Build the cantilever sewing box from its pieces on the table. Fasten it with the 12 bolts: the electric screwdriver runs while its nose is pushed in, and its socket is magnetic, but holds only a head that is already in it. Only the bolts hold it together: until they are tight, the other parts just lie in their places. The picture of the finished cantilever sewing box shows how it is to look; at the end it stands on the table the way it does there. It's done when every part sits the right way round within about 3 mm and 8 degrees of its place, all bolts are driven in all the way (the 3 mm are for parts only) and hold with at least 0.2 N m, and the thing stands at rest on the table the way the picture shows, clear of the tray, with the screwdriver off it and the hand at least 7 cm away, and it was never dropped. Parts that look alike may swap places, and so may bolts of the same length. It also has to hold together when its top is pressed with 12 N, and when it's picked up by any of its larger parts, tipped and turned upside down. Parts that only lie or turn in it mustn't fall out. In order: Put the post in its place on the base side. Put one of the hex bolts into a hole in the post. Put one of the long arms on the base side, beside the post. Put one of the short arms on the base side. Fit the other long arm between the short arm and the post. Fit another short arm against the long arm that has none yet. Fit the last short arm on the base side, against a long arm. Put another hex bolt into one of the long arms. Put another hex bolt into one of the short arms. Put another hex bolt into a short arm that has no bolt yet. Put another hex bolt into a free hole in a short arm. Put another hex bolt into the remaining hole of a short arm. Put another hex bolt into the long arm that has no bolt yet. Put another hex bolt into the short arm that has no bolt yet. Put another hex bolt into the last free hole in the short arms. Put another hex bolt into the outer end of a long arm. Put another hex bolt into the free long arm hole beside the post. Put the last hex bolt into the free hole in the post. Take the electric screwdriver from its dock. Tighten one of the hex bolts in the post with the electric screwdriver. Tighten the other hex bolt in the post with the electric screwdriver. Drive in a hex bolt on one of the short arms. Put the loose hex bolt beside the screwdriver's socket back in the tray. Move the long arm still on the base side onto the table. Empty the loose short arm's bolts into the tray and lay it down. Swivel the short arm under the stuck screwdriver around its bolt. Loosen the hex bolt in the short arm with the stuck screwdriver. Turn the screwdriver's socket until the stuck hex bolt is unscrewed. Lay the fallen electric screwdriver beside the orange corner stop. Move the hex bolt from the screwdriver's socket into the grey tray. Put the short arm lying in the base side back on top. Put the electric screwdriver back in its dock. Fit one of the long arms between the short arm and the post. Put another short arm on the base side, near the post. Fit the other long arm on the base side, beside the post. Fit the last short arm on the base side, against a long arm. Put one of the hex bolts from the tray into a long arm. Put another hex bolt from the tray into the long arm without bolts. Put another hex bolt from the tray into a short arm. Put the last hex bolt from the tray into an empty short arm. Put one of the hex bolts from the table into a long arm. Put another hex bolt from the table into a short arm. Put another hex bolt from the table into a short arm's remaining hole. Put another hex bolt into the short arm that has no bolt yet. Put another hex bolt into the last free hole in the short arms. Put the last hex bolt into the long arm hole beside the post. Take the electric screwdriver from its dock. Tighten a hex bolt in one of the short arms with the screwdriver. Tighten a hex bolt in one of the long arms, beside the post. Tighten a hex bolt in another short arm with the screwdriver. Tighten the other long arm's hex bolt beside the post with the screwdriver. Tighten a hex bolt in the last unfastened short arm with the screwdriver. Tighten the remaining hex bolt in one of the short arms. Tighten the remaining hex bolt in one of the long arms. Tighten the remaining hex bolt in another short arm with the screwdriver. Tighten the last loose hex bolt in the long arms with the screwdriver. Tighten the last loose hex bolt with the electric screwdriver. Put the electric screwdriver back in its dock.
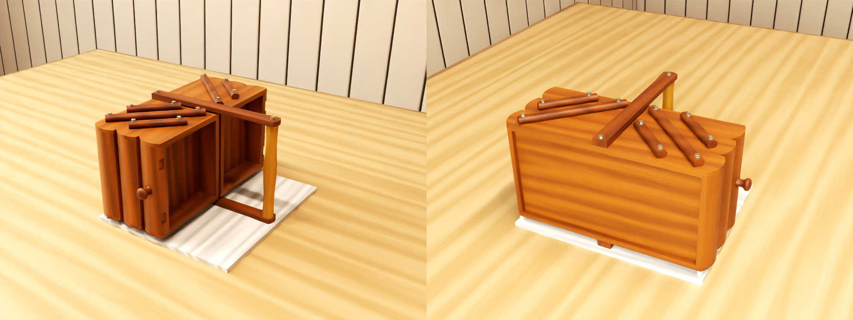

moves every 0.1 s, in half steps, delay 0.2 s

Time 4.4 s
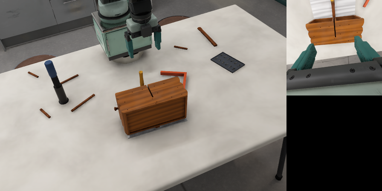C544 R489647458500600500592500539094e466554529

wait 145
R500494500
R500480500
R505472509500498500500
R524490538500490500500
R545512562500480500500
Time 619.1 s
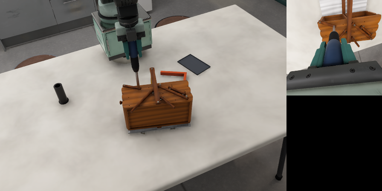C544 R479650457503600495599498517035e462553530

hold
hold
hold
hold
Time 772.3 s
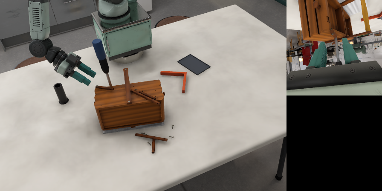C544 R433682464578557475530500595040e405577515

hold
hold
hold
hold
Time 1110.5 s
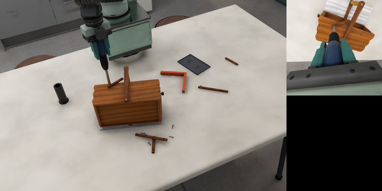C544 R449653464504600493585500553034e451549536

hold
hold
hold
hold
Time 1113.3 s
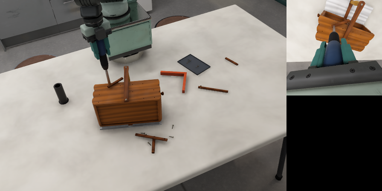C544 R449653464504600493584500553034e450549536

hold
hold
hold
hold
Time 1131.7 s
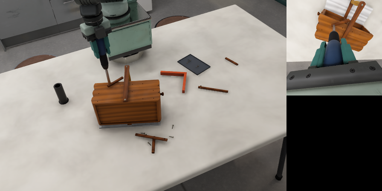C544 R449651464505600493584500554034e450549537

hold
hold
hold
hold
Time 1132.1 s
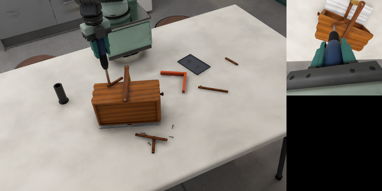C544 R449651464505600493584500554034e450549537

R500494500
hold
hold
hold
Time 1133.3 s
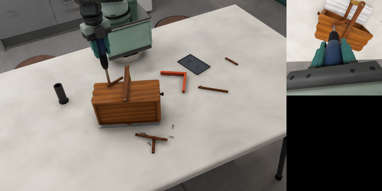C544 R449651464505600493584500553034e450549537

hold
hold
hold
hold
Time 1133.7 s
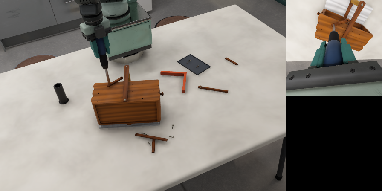C544 R449651464505600493584500554034e450549537

hold
hold
hold
hold
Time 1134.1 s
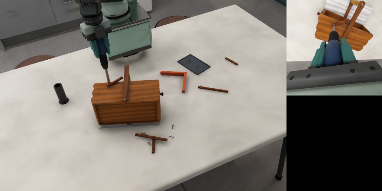C544 R449651464504600493585500553034e450549537

hold
hold
hold
hold
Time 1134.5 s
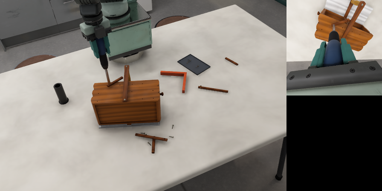C544 R449651464505600493584500554034e450549537

hold
hold
hold
hold
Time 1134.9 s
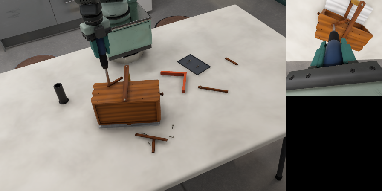C544 R449651464505600492584500553034e450549537

hold
hold
hold
hold
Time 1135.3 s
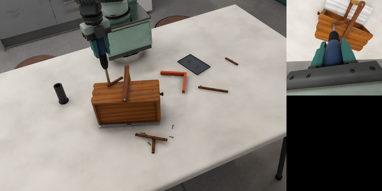C544 R449651464504600493585500553034e450549537

hold
hold
hold
hold
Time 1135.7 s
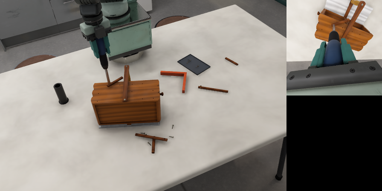C544 R449651464505600493584500553034e450549537

hold
hold
hold
hold
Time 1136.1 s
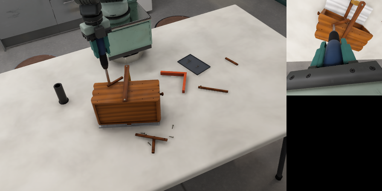C544 R449651464505600493584500553034e450549537

hold
hold
hold
hold
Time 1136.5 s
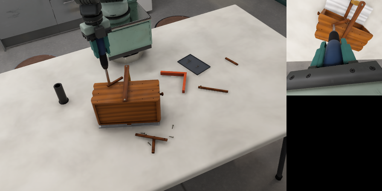C544 R449651464505600493584500553034e450549537

hold
hold
hold
hold
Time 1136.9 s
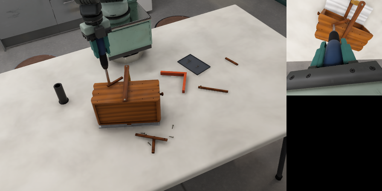C544 R449651464505600493584500553034e450549537

hold
hold
hold
hold
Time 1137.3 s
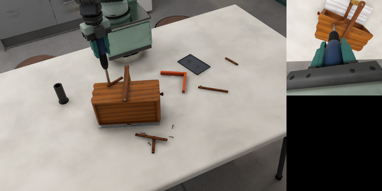C544 R449651464505600493585500553034e450549537

hold
R501494501
hold
hold
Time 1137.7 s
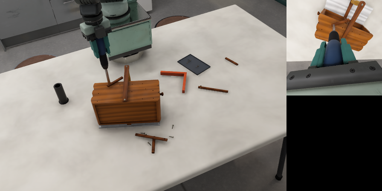C544 R449651464505600493585500553034e450549537

R500494500
hold
hold
hold
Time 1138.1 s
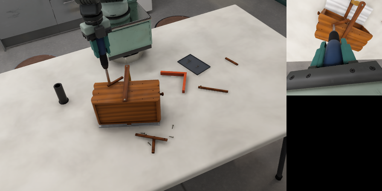C544 R449651464505600493584500554034e450549537

hold
hold
R501494499
hold
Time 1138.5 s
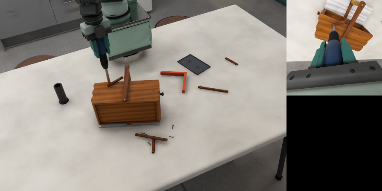C544 R449651464505600493584500553034e450549538

hold
hold
hold
hold
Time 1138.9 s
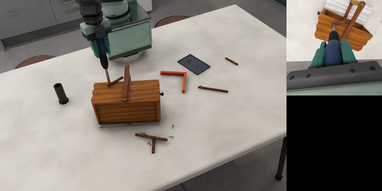C544 R450651464505600493585500553034e451549537

hold
hold
hold
hold
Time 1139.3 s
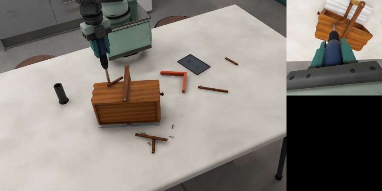C544 R450651464505600493584500553034e450549537

hold
R500494500
hold
hold
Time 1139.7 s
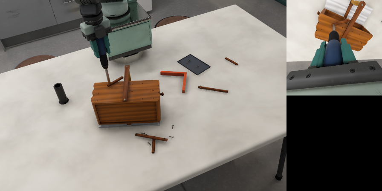C544 R449651464505600493584500554034e450549537

hold
hold
hold
hold
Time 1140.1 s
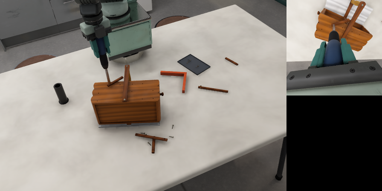C544 R449651464505600493584500554034e450549538

hold
hold
hold
hold
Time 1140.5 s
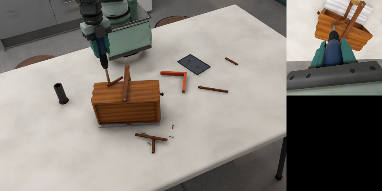C544 R449651464505600493584500553034e450549537

hold
hold
hold
hold
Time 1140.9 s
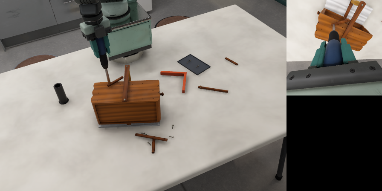C544 R449651464505600493585500553034e450549537

hold
hold
hold
hold
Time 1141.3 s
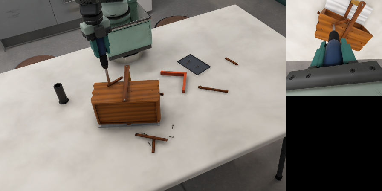C544 R449651464505600493584500554034e450549537

hold
hold
hold
hold
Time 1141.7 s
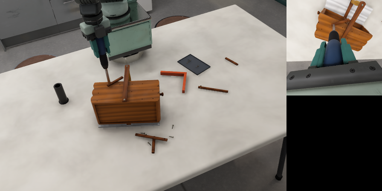C544 R449651464505600493585500553034e450549537

hold
hold
hold
hold
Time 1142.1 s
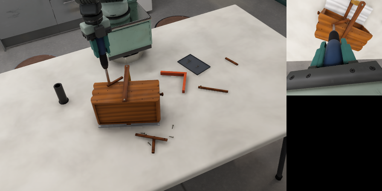C544 R449651464505600493585500553034e450549537

hold
hold
hold
hold
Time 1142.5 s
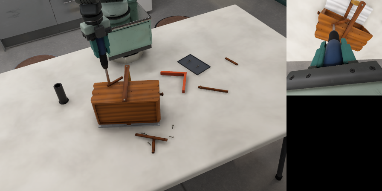C544 R449651464505600493584500554034e450549537

R500494500
hold
R500492500
hold
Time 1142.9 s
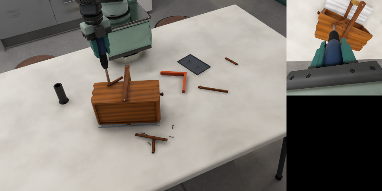C544 R449651464505600493584500553034e450549537

hold
hold
hold
hold
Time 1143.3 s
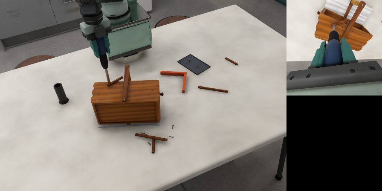C544 R449650464505600493584500554034e450549538

hold
hold
hold
hold
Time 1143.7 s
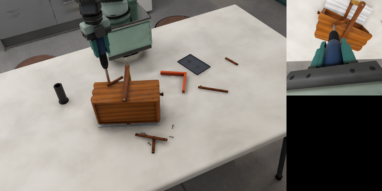C544 R449650464505600493585500553034e450549538

hold
hold
hold
hold
